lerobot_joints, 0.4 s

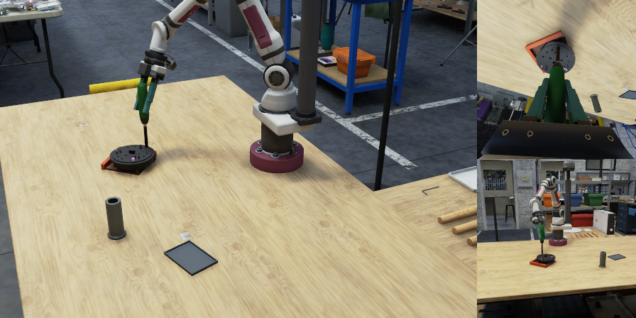R joints 38 20 112 23 49 -100, 379 -175 941, 39 18 -90, -42 91 -1, 30. Camera 764 1471 1605, -35 -82 -45, -92 40 -1
{"j1.pos": 37.7, "j2.pos": 19.6, "j3.pos": 111.8, "j4.pos": 22.5, "j5.pos": 48.6, "j6.pos": -100.4, "grip.pos": 37}

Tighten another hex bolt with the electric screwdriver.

{"j1.pos": 37.4, "j2.pos": 20.5, "j3.pos": 112.2, "j4.pos": 23.5, "j5.pos": 47.3, "j6.pos": -100.8, "grip.pos": 1}
